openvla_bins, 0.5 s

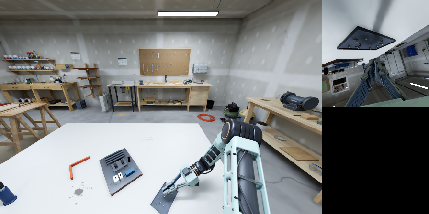R 30 464 596, -86 49 -12, 33 36 -87, 5. Base. Camera 719, 0 -93 -37

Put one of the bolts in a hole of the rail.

55 104 129 163 140 75 0 128 128 128
